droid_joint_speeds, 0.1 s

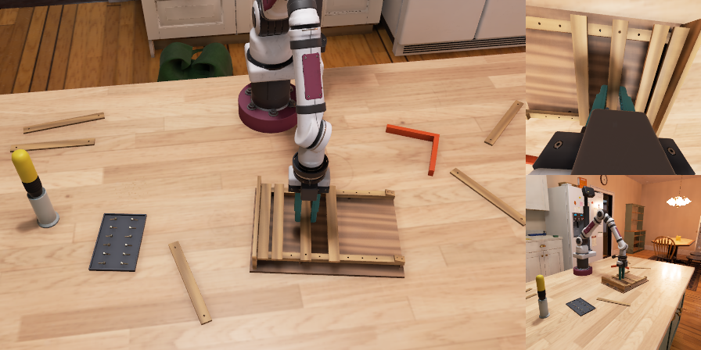R joints -3 40 107 -10 39 2, 394 20 43, 0 0 -100, -17 -99 0, 22. Camera 1131 -171 995, -67 9 -74, 13 99 0

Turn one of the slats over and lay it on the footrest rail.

[0.00, 0.01, -0.01, -0.01, 0.01, 0.00, 0.54]
